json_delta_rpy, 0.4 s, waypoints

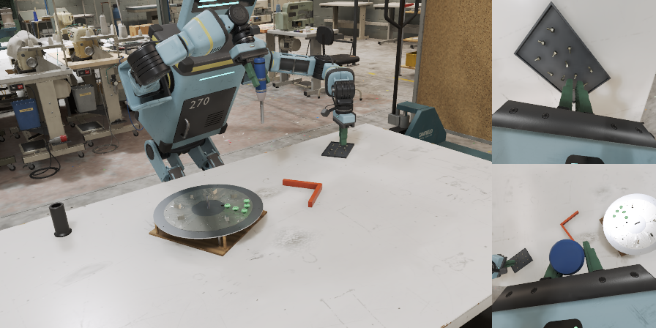R 517 -99 348, 50 0 -87, 0 -100 0, 34. L 522 329 27, 1 0 -100, -84 54 0, 7. Base. Camera 1489 -1026 645, -69 60 -39, 67 74 -6

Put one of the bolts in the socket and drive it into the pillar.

{"right": {"position": {"x": -0.5, "y": 0.2, "z": 1.1}, "rotation": {"roll": 0.0, "pitch": -0.1, "yaw": 0.0}, "grip": 0.00}, "left": {"position": {"x": 0.3, "y": -0.2, "z": -3.4}, "rotation": {"roll": 0.0, "pitch": 0.0, "yaw": 0.5}, "grip": 0.08}, "base": {"forward": 0.2, "left": -0.1, "turn_left": 0.0}}
